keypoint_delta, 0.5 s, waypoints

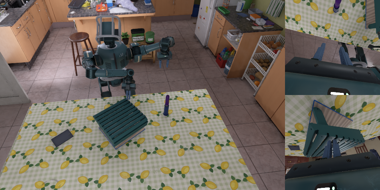R -135 1081 1082, -6 79 -60, 99 -4 -15, 6. L 157 879 1244, 0 100 0, -99 0 -13, 46. Base. Camera 1283, -1 70 72, 100 2 0

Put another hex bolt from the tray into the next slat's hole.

R499510501505500499493500500 B500500500
